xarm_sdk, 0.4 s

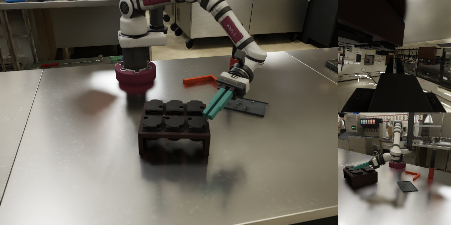R 557 124 125, 56 -74 -37, 79 61 -2, 6. Camera 1201 -133 531, -84 19 -51, 22 98 1
arm.set_servo_cartesian([556.9, 124.0, 125.3, -176.4, 68.3, 131.0])
arm.set_gripper_position(66)

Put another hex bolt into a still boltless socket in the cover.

arm.set_servo_cartesian([562.8, 116.0, 115.3, -180.4, 70.8, 125.8])
arm.set_gripper_position(39)
